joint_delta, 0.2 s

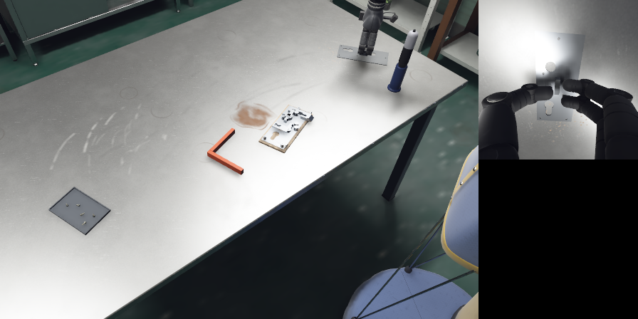R joints 118 75 -133 102 -73 4 9, 620 -648 29, -1 1 -100, -27 96 1, 13, tips 0 -20 156, 15 16 158, -15 16 158. Torso joints 611. Base. Camera 293 801 997, 35 -55 -76, -85 -53 0

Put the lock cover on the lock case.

R499502500502502492507504t500497503i500505502m500505502 B500500500
